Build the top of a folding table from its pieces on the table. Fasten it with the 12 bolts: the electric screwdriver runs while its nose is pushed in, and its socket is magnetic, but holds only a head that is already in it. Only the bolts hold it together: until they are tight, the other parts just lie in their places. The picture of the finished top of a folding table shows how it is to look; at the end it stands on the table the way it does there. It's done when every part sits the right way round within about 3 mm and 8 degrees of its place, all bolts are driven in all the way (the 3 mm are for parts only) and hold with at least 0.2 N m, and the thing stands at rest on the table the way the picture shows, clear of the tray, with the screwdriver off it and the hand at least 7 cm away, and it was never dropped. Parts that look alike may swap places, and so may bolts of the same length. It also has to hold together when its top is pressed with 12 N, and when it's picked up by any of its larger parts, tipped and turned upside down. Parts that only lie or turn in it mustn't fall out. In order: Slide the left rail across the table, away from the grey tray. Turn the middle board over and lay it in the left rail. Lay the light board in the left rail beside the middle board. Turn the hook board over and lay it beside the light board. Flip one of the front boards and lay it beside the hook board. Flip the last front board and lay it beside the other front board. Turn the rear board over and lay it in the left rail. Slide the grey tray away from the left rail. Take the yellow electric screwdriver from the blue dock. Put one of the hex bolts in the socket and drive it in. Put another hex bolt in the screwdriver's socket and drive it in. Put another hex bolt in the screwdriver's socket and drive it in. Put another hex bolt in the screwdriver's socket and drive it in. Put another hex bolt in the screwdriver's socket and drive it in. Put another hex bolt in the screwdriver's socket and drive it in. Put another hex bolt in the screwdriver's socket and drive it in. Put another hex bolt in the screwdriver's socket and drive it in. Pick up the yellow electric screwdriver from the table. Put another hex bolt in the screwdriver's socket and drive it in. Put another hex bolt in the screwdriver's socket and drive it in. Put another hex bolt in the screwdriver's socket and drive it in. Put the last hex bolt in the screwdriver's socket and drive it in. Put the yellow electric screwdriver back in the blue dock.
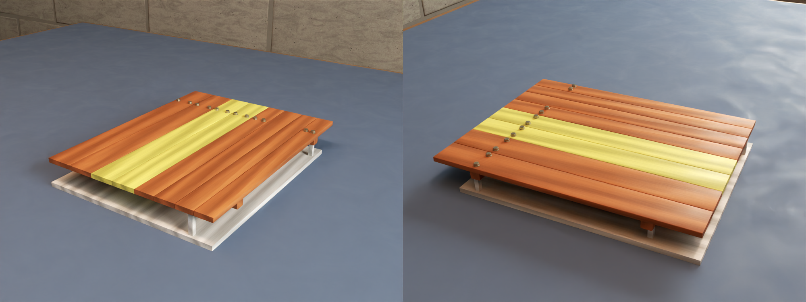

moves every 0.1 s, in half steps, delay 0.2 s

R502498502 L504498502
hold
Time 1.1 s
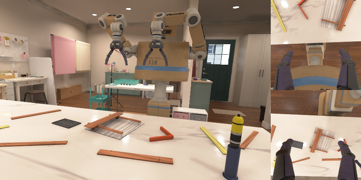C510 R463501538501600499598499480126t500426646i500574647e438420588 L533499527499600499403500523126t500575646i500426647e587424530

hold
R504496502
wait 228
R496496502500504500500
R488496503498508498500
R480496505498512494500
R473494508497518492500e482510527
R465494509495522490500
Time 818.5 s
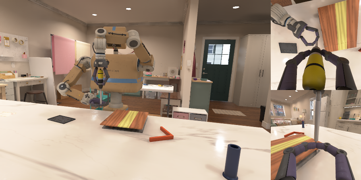C510 R448571505551503414414497449000t500494630i500506630e359556575 L443532503501600504593500465025t500521645i500480646e493462529

hold
L504496502
hold
hold
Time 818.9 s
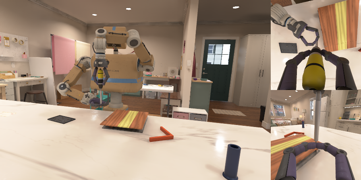C510 R447571505551503414414497449000t500494630i500506630e359556575 L443532503501600504593500464025t500521645i500480646e493461529

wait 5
Rt500502498i500497498
Rt500501499i500499499
Rt500499500i500501500
Rt500497500i500503500
Rt500495500i500505500
Rt500491500i500509500
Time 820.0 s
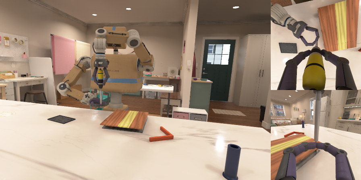C510 R447571505551503414414497449000t500493629i500506630e359556575 L443532503501600504593500465025t500521645i500480646e493461529

Ri500507501
Ri500505501
hold
hold
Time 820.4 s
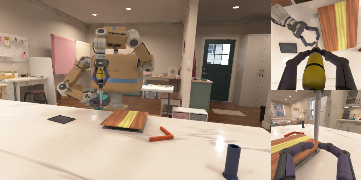C510 R447571505551503414414497449009t500486630i500512630e359556575 L443532503501600504593500465025t500521645i500480646e493461529

hold
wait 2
R500498502
R500498504
R497502510e494498498
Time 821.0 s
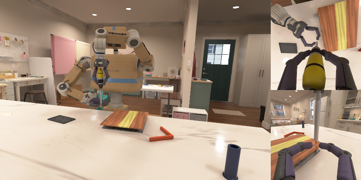C510 R447571505551503414414497449015t500483629i500515631e359556575 L443532503501600504593500465025t500521645i500480646e493461529

R491506519
R488508523
R486508525
R491504519
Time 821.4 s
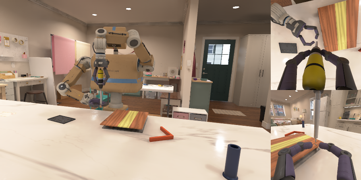C510 R446573507551503414414497449015t500483629i500515631e358557576 L443532503501600504593500464025t500521645i500480646e493461529

hold
hold
hold
hold
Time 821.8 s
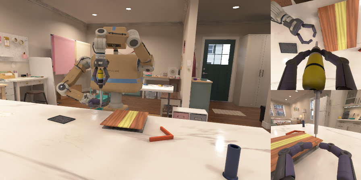C510 R444574510551503414414497449015t500483629i500515631e356557579 L443532503501600504593500465025t500521645i500480646e493461529

hold
hold
hold
hold
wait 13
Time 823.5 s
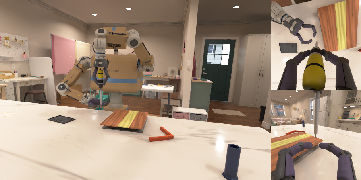C510 R444574510551503414414497449015t500483629i500515631e356557579 L443532503501600504593500465025t500521645i500480646e493461529

hold
hold
hold
hold
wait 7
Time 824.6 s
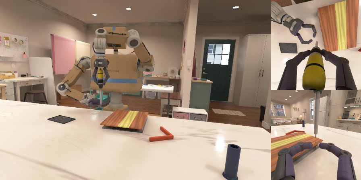C510 R444574510551503414414497449015t500483629i500515631e356557579 L443532503501600504593500465025t500521645i500480646e493461529

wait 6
Rt500503501i500498500
R498498502496496506500t500502500i500498499 L506498500500506500500i500535482
R492500503489492515500t500504499i500495498 L510498497500512502500e506494502
R484500501480488530500i500495497 L515502491500524502500
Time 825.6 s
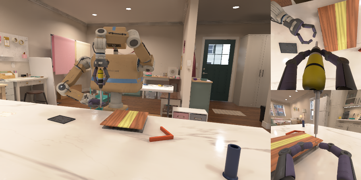C510 R444574510551503414414497449013t500485630i500515631e356557579 L443532503501600504593500464025t500521645i500480646e493461529

R478500504471480546500 L523506486500538500500
R468502504460474561500t500502499i500497499e444432480 L529508482500552500500
R462502503453468570500 L532508478500560502500
R458502503447464574500 L536510473500564502500
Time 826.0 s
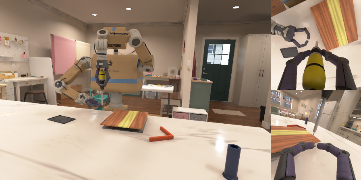C510 R440575510558503419422472444006t500488629i500510628e349552577 L445533501502600504586501448025t500521645i500480646e495460529

R458502503445464574500t500502500i500498500 L536510473500566500500
R460500503445464572500 L534508475500564500500
R458500505443462572500t500499502i500502503 L536508475500566500500
R460500505443460568500i500503503e468440504 L536510475500564500500
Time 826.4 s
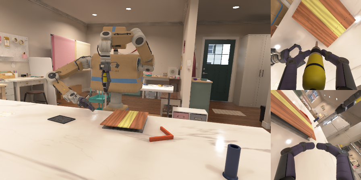C510 R429576509575511434472415455002t500490628i500508628e338536574 L452537496503600504548502412025t500521645i500480646e500459527

R460500503443456568500 L536512475500564500500
R460500503443454568500e480444501 L536512475500566500500
R460500503441452567500 L538510473500566500500e513512485
R460500505441450565500e492450499 L534508475500562502500
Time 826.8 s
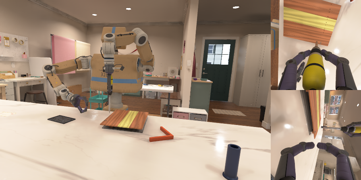C510 R419576509583526450528404495005t500489630i500510631e331522574 L460540492505600503502503400025t500521645i500480646e503458527

R460498503443450562500 L530508478500558500500e511518481
R460500505444448560500e499450490 L529506484500552500500
R460500505446444562500e503454488 L525506486500544500500e505516488
R462498505450440560500 L517502491498532500500
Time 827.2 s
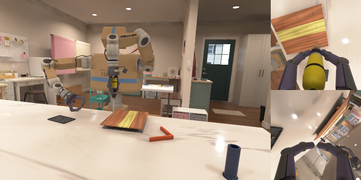C510 R411575509581546464558435549005t500488630i500511631e328511575 L468542487505600501458503409025t500521645i500480646e506460524

R460498505450436560500e515450481 L514500493498522500500
R460500505452434558500 L510500497500512498500e496510494
R458500505456434557500e520460478 L506498500500506498500
R460498503460432557500
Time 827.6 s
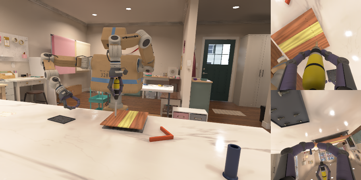C510 R403576511570568476544486589005t500488630i500511631e329500573 L472544485505600500439503421025t500521645i500480646e508462523

R461508509464428559500e528470472
R464504505468424557500
R466512505474422558500e543470459
R470520504480422558500 L504496502
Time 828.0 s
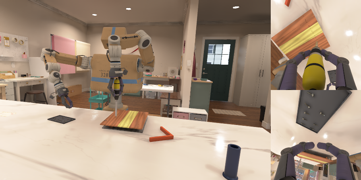C510 R395577513548586484491523597005t500488630i500511631e333491569 L472544485506600499438503422025t500521645i500480646e508463522

R476528506486422555500e558488447
R480532505490424553500
R484534505495434546500e562508449
R488530503499448538500
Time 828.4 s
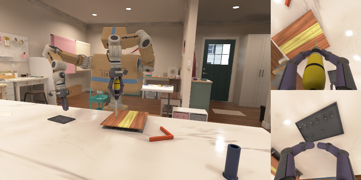C510 R388583515518598490432519570005t500488630i500511631e343486560 L472544484506600499438503422025t500521645i500480646e508462522

R494524502500464526500e542516471
R498516502499480514500
R500506504500492506500
R500498502
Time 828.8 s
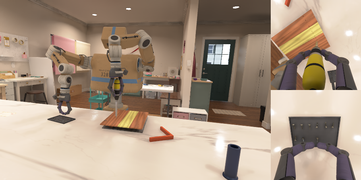C510 R385591516497600492409501542005t500488630i500511631e353487553 L472544484506600499438503422025t500521645i500480646e508462522

hold
hold
hold
hold
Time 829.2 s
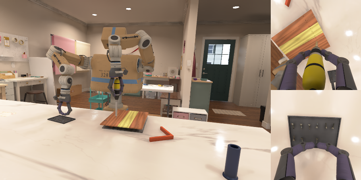C510 R385591516495600492409499540005t500488630i500511631e354488552 L472544484506600499438503422025t500521645i500480646e508463522

hold
hold
hold
hold
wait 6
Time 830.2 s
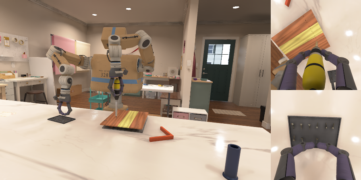C510 R385591516496600492409499541005t500488630i500511631e354488552 L472544485506600499438503422025t500521645i500480646e508463522

hold
hold
hold
hold
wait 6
